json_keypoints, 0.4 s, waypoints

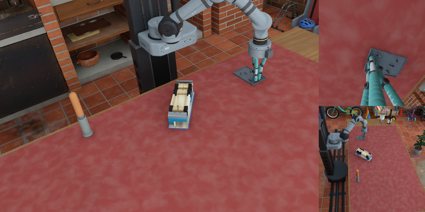R 520 278 24, 0 0 -100, -47 -88 0, 8. Base. Camera 1435 -639 906, -72 29 -63, 46 88 -13
{"arm": {"points": [519.6, 278.2, 143.7, 526.4, 290.6, 23.7, 513.3, 265.8, 23.7]}, "base": [0.0, 0.0, 0.000]}

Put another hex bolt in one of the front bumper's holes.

{"arm": {"points": [527.5, 277.6, 142.5, 534.6, 290.4, 22.5, 521.1, 264.7, 22.4]}}
